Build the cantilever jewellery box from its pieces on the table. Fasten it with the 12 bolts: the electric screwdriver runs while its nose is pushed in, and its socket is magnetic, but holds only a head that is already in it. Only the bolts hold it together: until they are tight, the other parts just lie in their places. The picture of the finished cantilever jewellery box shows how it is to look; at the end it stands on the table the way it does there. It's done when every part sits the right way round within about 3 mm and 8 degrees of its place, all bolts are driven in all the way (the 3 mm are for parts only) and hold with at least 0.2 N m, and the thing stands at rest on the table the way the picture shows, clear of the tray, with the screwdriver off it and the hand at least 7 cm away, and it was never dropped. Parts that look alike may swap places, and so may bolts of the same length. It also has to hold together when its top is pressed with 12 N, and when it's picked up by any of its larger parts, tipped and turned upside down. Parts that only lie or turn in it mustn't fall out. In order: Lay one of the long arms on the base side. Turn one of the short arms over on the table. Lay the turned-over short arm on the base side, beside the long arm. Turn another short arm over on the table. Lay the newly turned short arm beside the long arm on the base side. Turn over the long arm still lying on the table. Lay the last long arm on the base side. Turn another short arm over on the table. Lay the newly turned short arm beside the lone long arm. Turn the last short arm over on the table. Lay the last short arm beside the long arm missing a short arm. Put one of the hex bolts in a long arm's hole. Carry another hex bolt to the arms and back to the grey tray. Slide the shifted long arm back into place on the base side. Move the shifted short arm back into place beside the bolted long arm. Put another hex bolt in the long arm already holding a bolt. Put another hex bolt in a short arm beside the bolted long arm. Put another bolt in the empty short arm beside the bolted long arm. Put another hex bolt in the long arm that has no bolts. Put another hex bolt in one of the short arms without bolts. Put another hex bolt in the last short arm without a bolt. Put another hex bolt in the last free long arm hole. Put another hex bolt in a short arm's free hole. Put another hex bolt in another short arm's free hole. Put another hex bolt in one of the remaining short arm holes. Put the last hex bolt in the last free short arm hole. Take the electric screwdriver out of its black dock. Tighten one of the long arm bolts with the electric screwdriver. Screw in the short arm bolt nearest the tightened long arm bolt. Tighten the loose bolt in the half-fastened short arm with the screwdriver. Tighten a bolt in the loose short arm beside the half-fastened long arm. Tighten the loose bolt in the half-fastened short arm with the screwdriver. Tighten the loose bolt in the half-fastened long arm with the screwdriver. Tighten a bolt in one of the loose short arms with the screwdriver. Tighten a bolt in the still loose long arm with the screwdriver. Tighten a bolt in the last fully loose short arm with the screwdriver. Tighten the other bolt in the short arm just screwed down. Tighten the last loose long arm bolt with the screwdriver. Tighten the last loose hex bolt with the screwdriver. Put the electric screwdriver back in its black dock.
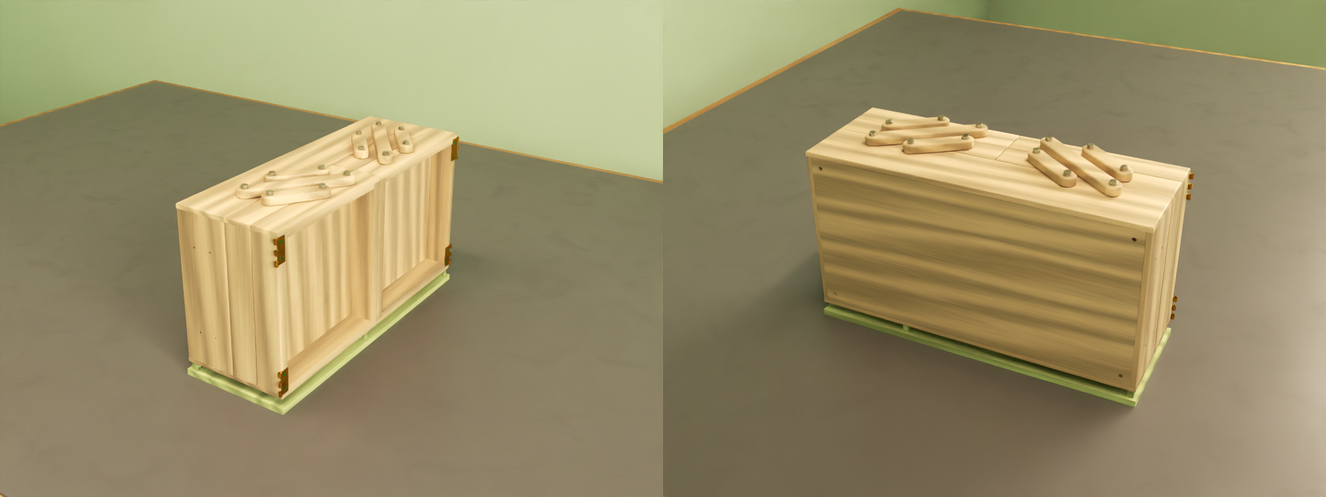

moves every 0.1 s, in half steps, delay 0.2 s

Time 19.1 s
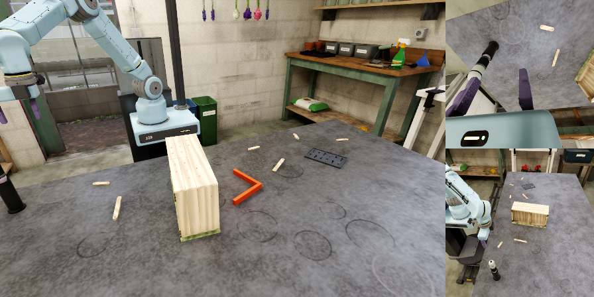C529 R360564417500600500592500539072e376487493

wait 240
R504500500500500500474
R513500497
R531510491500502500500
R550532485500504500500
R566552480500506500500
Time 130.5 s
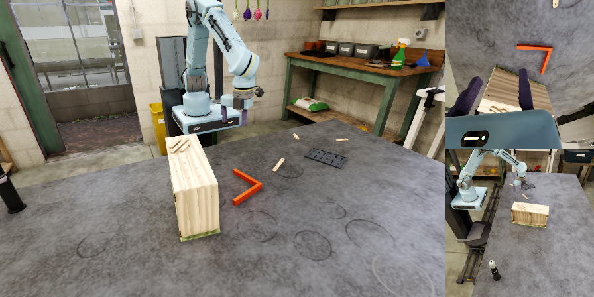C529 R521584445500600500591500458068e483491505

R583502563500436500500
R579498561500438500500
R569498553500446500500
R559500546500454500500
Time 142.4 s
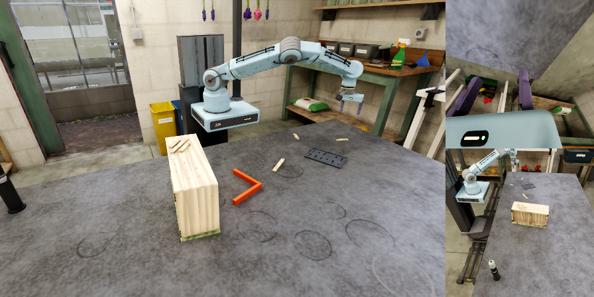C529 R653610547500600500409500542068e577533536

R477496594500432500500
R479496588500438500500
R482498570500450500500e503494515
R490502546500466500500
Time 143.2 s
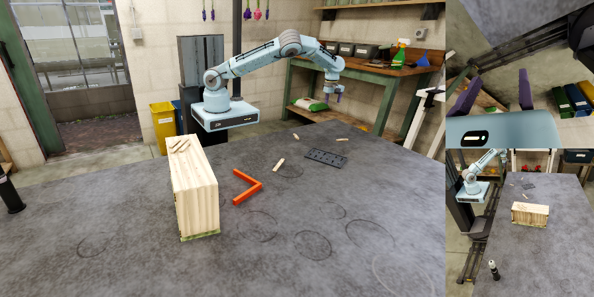C529 R647611573500600500403500476068e578529543

R501500498
hold
hold
hold
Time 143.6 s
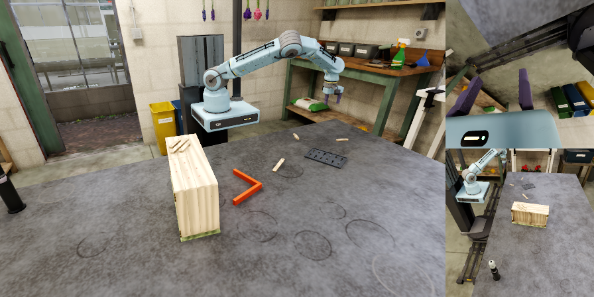C529 R647611573500600500403500476068e578529542

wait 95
B500497500
B500489500
B500478500
R498500499 B500467500
B500457500
B500449501
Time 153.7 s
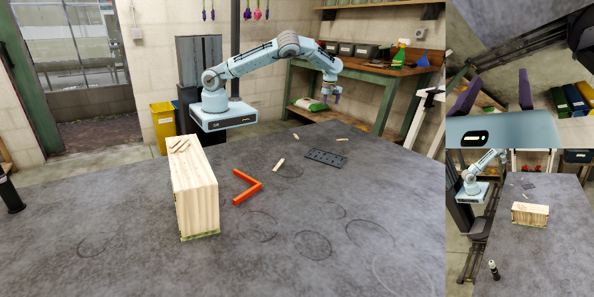C529 R639611570500600500403500476068e570529539

B500442501
B500438501
B500437500
B500437500
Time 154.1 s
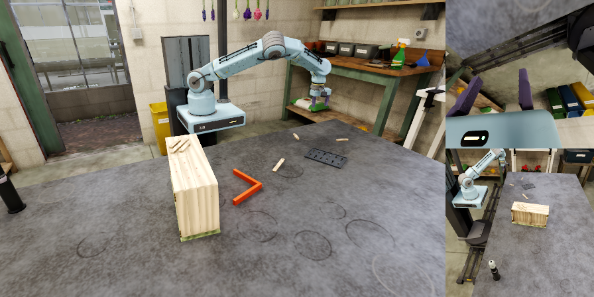C529 R620611562500600500403500476068e548529530

B500440500
B500444501
B500449501
B500457500
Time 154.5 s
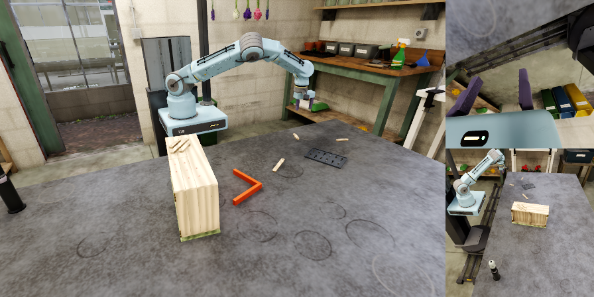C529 R595611551500600500403500476068e523529519

B499467500
B499479500
B501490500
hold
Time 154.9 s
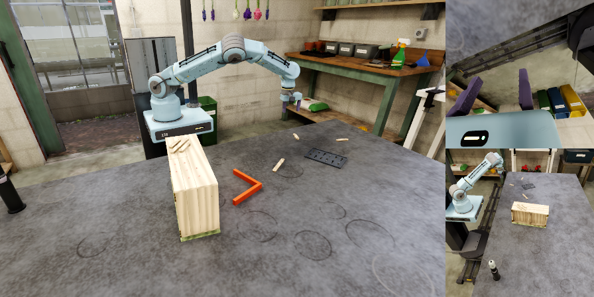C529 R579611545500600500403500476068e509529514

hold
hold
hold
hold
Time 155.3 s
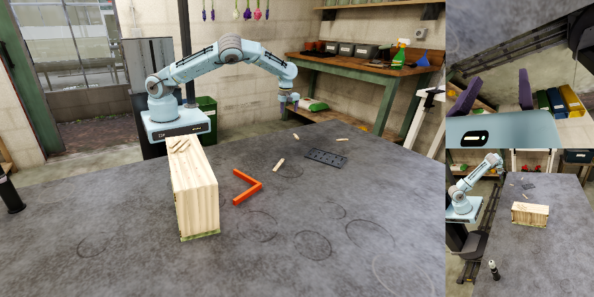C529 R578611544500600500403500476068e509529513

hold
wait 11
R500500500500500500478
R496498487498504499500
R490496470496508500500
